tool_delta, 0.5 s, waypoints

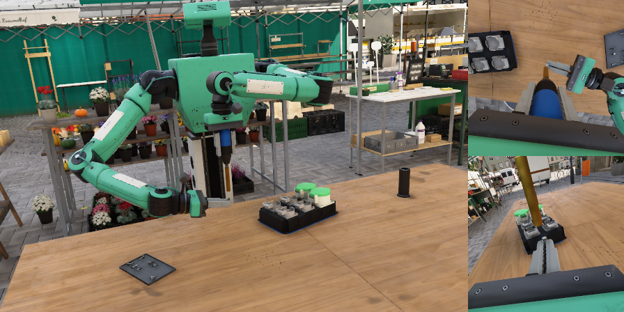R -61 479 1177, 96 17 23, 23 3 -97, 3. L -49 308 1181, -1 100 0, -95 -1 -32, 36. Base. Camera 600, -2 27 96, 100 7 0

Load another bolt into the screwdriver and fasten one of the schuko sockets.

R511499502500502497497 L500500504499500500464 B500500500
